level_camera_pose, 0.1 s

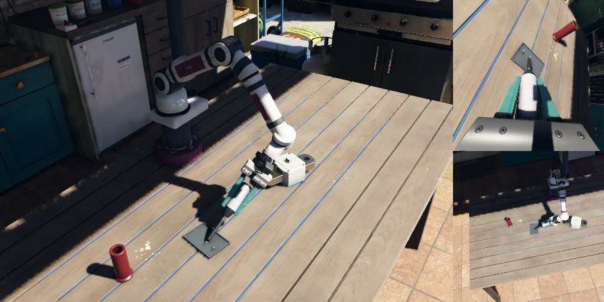R -21 792 902, -62 68 -38, -78 -53 33, 32. Camera 860, -2 56 83, 100 4 0
R495698476438568462422447533032

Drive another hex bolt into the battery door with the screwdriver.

R495698475438568462422447533000
